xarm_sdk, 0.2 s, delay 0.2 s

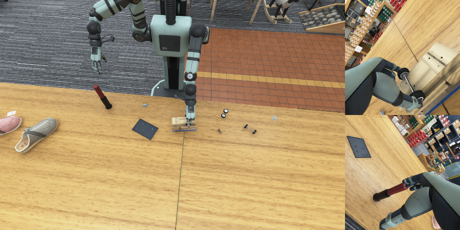R 431 -360 287, 0 0 -100, 100 0 0, 81, tips 13 -10 103, 18 89 104, 3 89 105, -11 90 102. L 627 173 90, 2 1 -100, -98 -18 -2, 47, tips 12 1 105, 13 -80 107, 5 -37 53, -8 -36 47. Base. Camera 1100 144 983, -48 -7 -87, -12 99 -1
right.set_servo_cartesian([431.3, -360.1, 286.5, -179.8, -0.1, 89.9])
right.set_gripper_position(850)
right.move_thumb(12.5, -10.3, 103.3)
right.move_index(17.8, 89.0, 104.3)
right.move_middle(3.3, 89.5, 105.3)
right.move_ring(-10.6, 89.9, 102.2)
left.set_servo_cartesian([627.2, 173.2, 89.6, -178.7, 0.2, -79.8])
left.set_gripper_position(496)
left.move_thumb(12.3, 1.0, 104.8)
left.move_index(12.7, -79.7, 106.6)
left.move_middle(5.2, -37.5, 53.1)
left.move_ring(-8.3, -36.0, 46.7)
base.move(0.0, 0.0, 0.0)

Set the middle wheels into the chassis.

right.set_servo_cartesian([431.6, -359.8, 286.5, -179.8, 0.0, 89.9])
left.set_servo_cartesian([626.3, 173.9, 82.9, -178.8, 0.2, -79.9])
left.set_gripper_position(337)
left.move_thumb(14.0, -18.5, 105.7)
left.move_index(12.8, -68.9, 107.8)
left.move_middle(5.2, -37.5, 53.0)
left.move_ring(-8.3, -36.0, 46.6)
base.move(0.0, 0.2, 0.0)
